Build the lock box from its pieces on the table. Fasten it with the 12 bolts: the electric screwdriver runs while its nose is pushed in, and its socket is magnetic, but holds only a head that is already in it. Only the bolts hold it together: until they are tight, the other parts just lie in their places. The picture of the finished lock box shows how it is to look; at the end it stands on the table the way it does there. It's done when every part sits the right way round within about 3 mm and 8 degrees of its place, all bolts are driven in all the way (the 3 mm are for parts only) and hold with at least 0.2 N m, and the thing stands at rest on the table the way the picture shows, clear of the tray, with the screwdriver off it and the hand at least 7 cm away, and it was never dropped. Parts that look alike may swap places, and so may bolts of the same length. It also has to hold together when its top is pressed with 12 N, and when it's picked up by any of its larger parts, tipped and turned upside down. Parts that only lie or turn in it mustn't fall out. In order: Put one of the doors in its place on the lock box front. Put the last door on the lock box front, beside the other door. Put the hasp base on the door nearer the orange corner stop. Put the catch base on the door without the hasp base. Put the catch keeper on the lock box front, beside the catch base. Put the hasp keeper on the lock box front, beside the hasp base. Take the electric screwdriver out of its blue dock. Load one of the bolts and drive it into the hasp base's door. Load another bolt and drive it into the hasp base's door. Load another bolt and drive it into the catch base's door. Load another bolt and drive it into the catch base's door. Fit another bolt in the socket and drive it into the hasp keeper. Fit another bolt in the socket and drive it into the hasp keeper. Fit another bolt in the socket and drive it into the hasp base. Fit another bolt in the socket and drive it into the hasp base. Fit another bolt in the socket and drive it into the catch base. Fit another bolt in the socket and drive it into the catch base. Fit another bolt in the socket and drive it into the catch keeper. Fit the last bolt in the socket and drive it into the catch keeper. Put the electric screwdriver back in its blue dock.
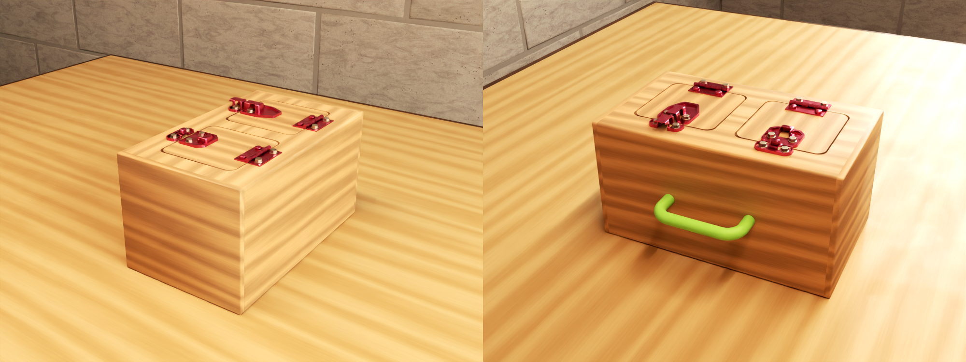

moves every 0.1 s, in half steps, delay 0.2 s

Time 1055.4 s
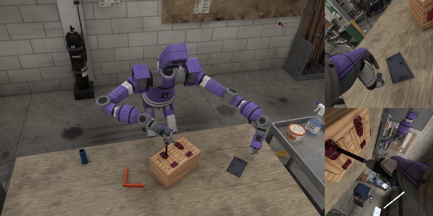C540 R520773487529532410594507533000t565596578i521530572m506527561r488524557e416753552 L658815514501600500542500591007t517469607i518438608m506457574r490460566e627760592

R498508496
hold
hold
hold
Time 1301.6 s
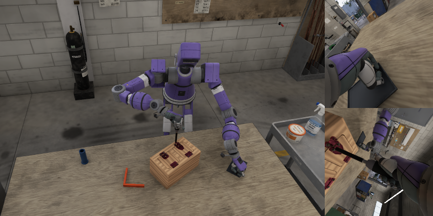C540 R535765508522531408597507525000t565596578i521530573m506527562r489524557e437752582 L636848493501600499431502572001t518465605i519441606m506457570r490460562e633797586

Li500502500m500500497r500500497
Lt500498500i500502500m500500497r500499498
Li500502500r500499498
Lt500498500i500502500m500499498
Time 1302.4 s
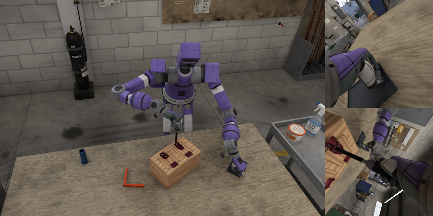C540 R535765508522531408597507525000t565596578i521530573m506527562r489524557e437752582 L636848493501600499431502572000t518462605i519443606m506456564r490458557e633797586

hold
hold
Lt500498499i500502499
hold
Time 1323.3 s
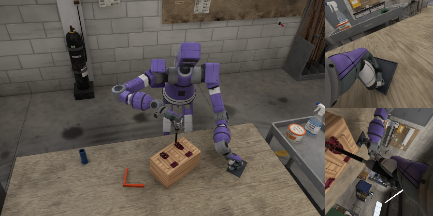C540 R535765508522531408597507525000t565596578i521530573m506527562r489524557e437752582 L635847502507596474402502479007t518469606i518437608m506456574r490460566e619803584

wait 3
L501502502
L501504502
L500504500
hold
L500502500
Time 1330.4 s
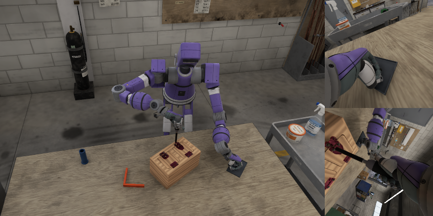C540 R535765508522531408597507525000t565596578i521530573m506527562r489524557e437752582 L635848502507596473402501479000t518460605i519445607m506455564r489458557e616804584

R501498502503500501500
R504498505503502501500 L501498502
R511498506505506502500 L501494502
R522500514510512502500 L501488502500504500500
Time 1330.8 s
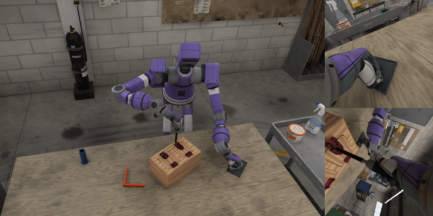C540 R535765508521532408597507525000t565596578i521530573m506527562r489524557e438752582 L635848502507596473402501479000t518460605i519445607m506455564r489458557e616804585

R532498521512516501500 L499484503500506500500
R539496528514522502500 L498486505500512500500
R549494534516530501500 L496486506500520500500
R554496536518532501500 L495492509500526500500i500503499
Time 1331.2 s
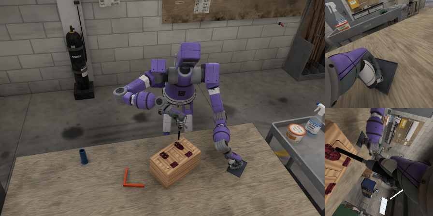C540 R541765512510540409599507514000t565596578i521530573m506527562r489524557e443754575 L635845502506596473401501484000t519460605i519445607m506455564r489458557e618805586

R557496537520532500500 L494498511500532500500
R557496537522532499500 L493500514500536500500
R555496538521532497500 L492500515500536500500
R557496537521532497500 L492502515500538500500
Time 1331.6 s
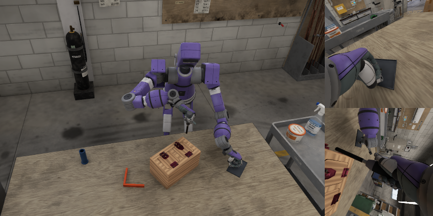C540 R551765520489552415599506491000t565596578i521530573m506527562r489524557e461755561 L634844505500596473400502507000t518460606i519446607m506455564r489458557e624807594

R556496536521532497500 L493502514498536501500i501503498
R553502533520532495500 L493502514498536501500t500496498
R547510531519532493500e587480479 L492502515500538500500e543490535
R537520523518532492500e567474487 L492500515500536500500
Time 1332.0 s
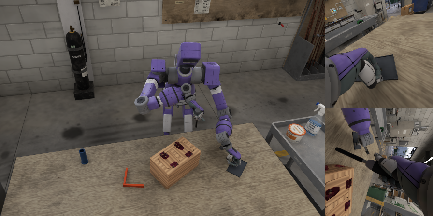C540 R563765528472564428595506468000t565596578i521530573m506527562r489524557e484752552 L631845508492596473406502534000t519460606i519446607m506455564r489458557e631808602

R527530516516532492500e550480494 L493500514501536502500
R520544510517530490500e536488497 L492502512501536502500
R516552506516530488500e523486498 L492502512500536500500
R511560504516530486500e517490499 L490504516500538500500
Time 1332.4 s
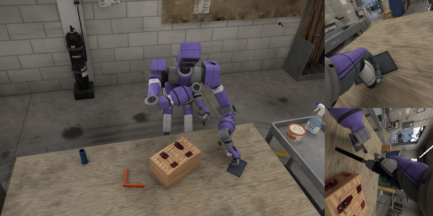C540 R569772533462574445585505448000t565596578i521530573m506527562r489524557e496748551 L629845511486596477419502558000t518460606i519446607m506455564r489458557e639804609

R508556503516532486500e515498500 L492496511498538501500
R506560504516532486500 L491502513500536500500
R508558503513530485500 L492502512500536500500
R508560503512530483500 L493502514501536502500
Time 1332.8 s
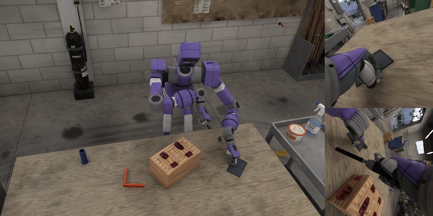C540 R570786534458583464571505429000t565596578i521530573m506527562r489524557e500749551 L627845514480596482438502578000t518460606i519446607m506455564r489458557e647800614

R508560503511530482500 L493500514499536503500
R508560503509532482500e511546508 L492500512498538501500
R508560503509532482500 L491502513500538500500
R507560506507530481500 L491502513500538500500
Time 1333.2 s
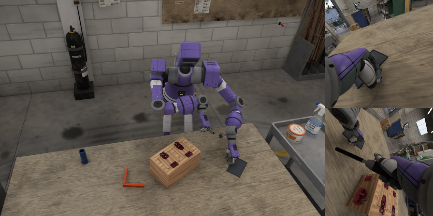C540 R572799535462590480553504415000t565596578i521530573m506527562r489524557e503760552 L625846517476596487462502592000t518460606i519446607m506455564r489458557e654794617

R507560506507530481500 L491500513501536502500
R506558504505530482500 L491500513501536502500
R506560504504532480500e501544517 L492500512500538500500
R504560505503532479500 L492502512500536500500
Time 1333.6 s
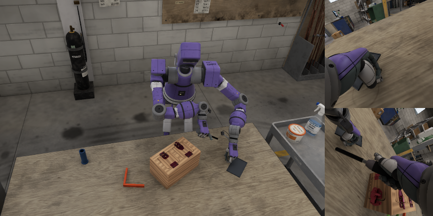C540 R574813537471596493532503405000t565596578i521530573m506527562r489524557e505771556 L623846520473596495489502599000t518459606i519446607m506455564r489458557e659787616

R504558505501530479500 L491500513499536503500
R505562506501530479500 L491502513499536503500
R507560506500530480500 L492502511500532500500
R504560505498530481500e502540523 L493506510500526500500
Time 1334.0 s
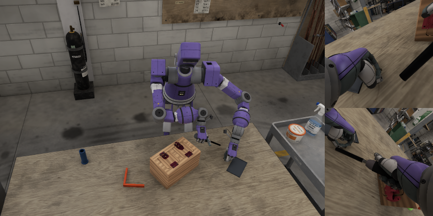C540 R576827538486599500509502400000t565596578i521530573m506527562r489524557e505781560 L621846523472596502516503599000t518459606i519446607m506455564r489458557e662782614

R503560505498530481500 L495510509500522500500t500497499i500503499
R503556507496528482500 L497510504500514500500t500499499i500501499
R505554506495526485500 L496510502500508500500t500501500i500499500
R505548506496522486500 L499508503
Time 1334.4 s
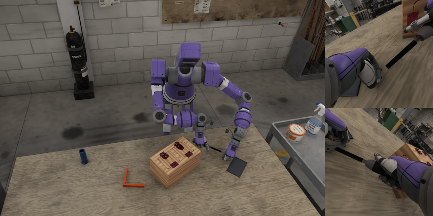C540 R577840539500600501486501401000t565596578i521530573m506527562r489524557e505790566 L620848525473596506532503595000t518460606i519446607m506455564r489458557e662782613

R503538505498516490500e503520516 L501506502t500501500i500499500
R502526504497508495500 L500504500t500501500
R501518502
R500510500
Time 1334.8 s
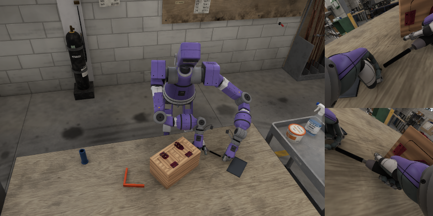C540 R578849540507600498474500403000t565596578i521530573m506527562r489524557e506795570 L620849525473596507533503594000t518460605i519445607m506455564r489458557e661783613

R500506500 Lt500501501
Li500499500
R500500500500500500500 Lt500502501
hold
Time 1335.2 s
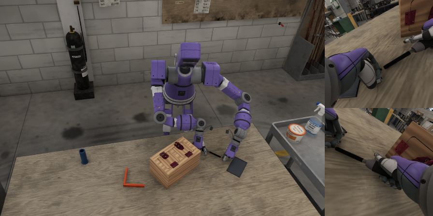C540 R579851540508600498474500403000t565596578i521530573m506527562r489524557e506796571 L620849525473596507533503594000t518460605i519445607m506455564r489458557e661783613

hold
Lt499502502
hold
hold
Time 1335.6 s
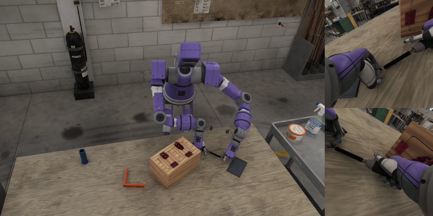C540 R579851540508600498474500403000t565596578i521530573m506527562r489524557e506796571 L620849525473596507533503594000t519461605i519444607m506455564r489458557e661783613

hold
hold
hold
hold
hold
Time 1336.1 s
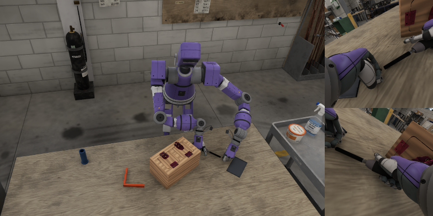C540 R579851540508600498474500403000t565596578i521530573m506527562r489524557e506796571 L620849525473596507533503594000t518461605i519444607m506455564r489458557e661783613

hold
hold
hold
Lt500502502
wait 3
Lt499503502
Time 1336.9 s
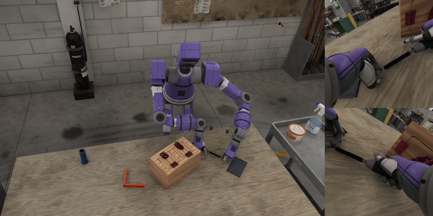C540 R579851540508600498474500403000t565596578i521530573m506527562r489524557e506796571 L620849525473596507533503594000t518461606i519444607m506455564r489458557e661783613

hold
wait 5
R502500499i500502499m499502500r500502501
R504500498i500502497m499503499r500502500
R506498499m499503498r500503499
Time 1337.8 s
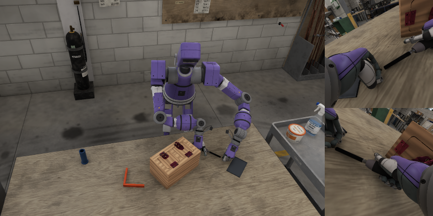C540 R579851540508600498474500403000t565596578i521530573m506527562r489524558e506796571 L620849525473596507533503594000t518461606i519444607m506455564r489458557e661783612

R506498499r500503498
hold
R505498497i501499493m500503496r500502492
R505498497
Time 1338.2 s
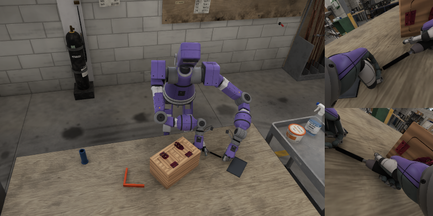C540 R580851540508600498474500403000t565596578i521531574m506528563r488525560e507796571 L620849525473596507533503594000t518461606i519444607m506455564r489458557e661783612

hold
R504500500
R506500499r500503494
R507500497 Lt499497501i500504501m500501510r501502509
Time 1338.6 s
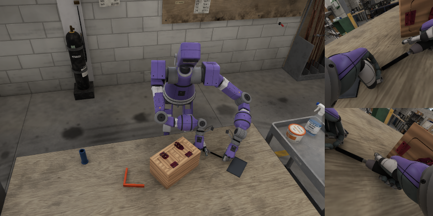C540 R581851540508600498474500403000t565596578i521530572m506527562r489524557e508796571 L620849525473596507533503594000t518461606i519444607m506455564r489458557e661783612

R505500496
R507500497 Lt499501500i499499500
R509500500m499504497 Lt500498498i500502498m500500502r500500502
R511498499 Lm500500499r500500499
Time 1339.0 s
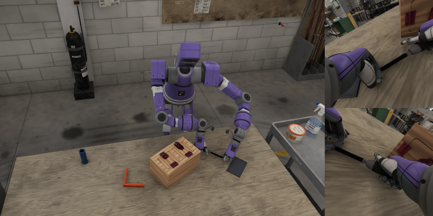C540 R581851539508600498474500403000t565596578i521530572m506527561r489524557e509796571 L620849525474596506533503594000t518460606i519445608m506457573r490460565e661783613

R511498495 Lt501496499i501504499m500500498
R513498494 Li501504499r500500498
R516498497501500502500 Lt501496499i501505498m500500498
R515498500 Lr500499498
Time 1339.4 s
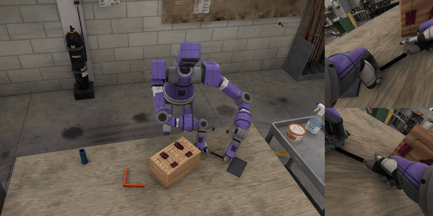C540 R583851539508600498474500403000t565596578i521530572m506527561r488524556e510796571 L620849525474596506533503594000t517459605i519445608m506456572r490460564e661783613

R510500498
R504500498 Lt501498499i501503498
R500498500 Lt500500501i500501500m500500501r500501501
R497498504 Lt500501500i500499500
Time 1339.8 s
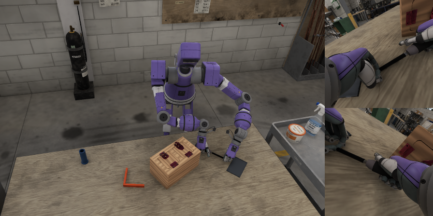C540 R584851538508600498473500404000t564596578i521530572m506527561r488524556e512796572 L621849525474596506533503594000t517459605i519445608m507456571r490459562e661783613

R491498504 Lt500502500i500498500
R485498507e489496494 Lt500503500i500497500
R483498506 Lt500504500i500497500
R481498507 Lt500504501i500496501
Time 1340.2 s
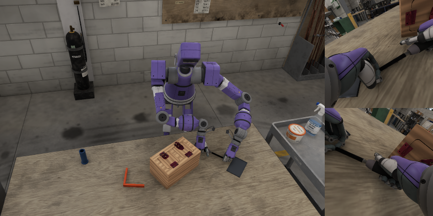C540 R582851539508600498474500404000t565596578i521530572m506527561r489524556e509796571 L620849525473596507533503594000t517460605i519444607m507456572r490460563e661783613

R481496507 L499504503t500504501
R486496504
Lt500503501i499498501
hold
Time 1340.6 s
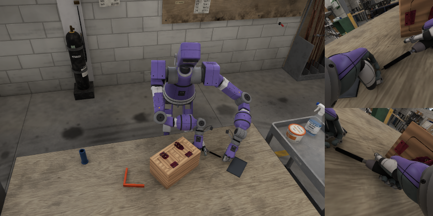C540 R578850540507600498474500403000t565596578i521530572m506527561r489524556e506796571 L620849525473596506533503594000t517463605i519441607m507456572r490460563e661783613

Li499498501
hold
R500498500 Lt499502502
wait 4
Lt500501502
Lt499501502
hold
Li500500501
hold
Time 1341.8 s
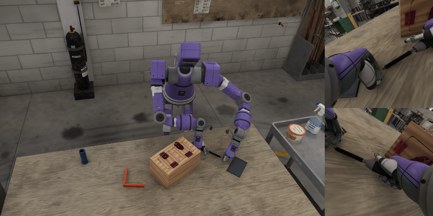C540 R578850541507600498474500404000t565596578i521530572m506527561r489524556e506796571 L620849525473596507533503594000t517464606i518441608m507456572r490460563e661783613

hold
hold
hold
Lt499501501i500501500
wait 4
Li501500499
hold
Lt499501500
hold
Li499500501
hold
hold
Lt499500501
L500502500t499505502i499496500m500500501r500500501
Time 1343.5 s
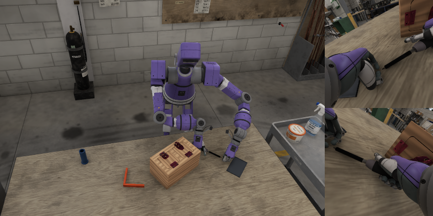C540 R578850541507600498474500404000t565596578i521530572m506527561r489524556e506796571 L620849525473596507533503594000t517464605i519441608m507456572r490460563e661783613

L500498500t499506503i499495500m500500502r500500502
L502490499t500507502
L503476501t501506501i500499500
L504472500497500499500t501502500m500500501r500500501
Lt501499499
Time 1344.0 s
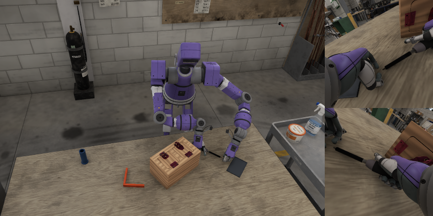C540 R578850540507600498474500403000t565596578i521530572m506527561r489524556e506796571 L620846525473596507533502594009t516470607i518437608m507456573r490460565e662782613

L500496500
hold
Lt500499500
hold
hold
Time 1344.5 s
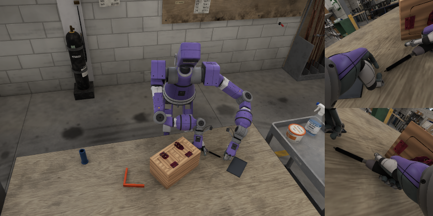C540 R578850540507600498474500403000t565596578i521530572m506527561r489524556e506796571 L620844525474596506533503594008t517469606i518437608m507457574r490460566e663781613

Le490518507
Le480538514
L498502501e474546514
Le471548514
Le466548512
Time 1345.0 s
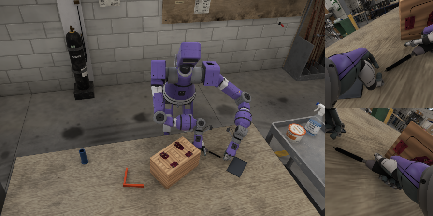C540 R578850540507600498474500403000t565596578i521530572m506527561r489524556e506796571 L620844525474596506533503594007t517469606i518437608m507457574r490460566e660787615

Le463548511
Le466540507
hold
hold
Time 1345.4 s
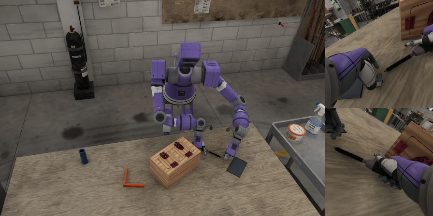C540 R578850540507600498474500404000t565596578i521530572m506527561r489524556e506796571 L620845525474596506533503594007t517469606i518437608m507457574r490460566e652797618

hold
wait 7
R498496501
R495492503 L503498501
R490484502498498501500 L507478501497500499500
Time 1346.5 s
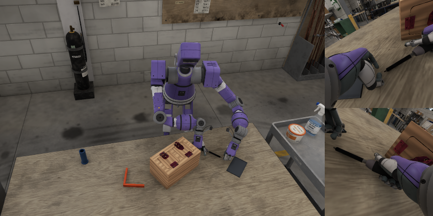C540 R578850541507600498474500403000t565596578i521530572m506527561r489524556e506796571 L620844525474596506533503594007t517469606i518437608m507457574r490460566e652797618

R489478501500494504500 L513448500493500499500
R487470500503488507500 L518424501489502496500
R486460498505482511500 L525408502487502495500
R488452497504476514500e486464471 L528402503484502494500e529466515
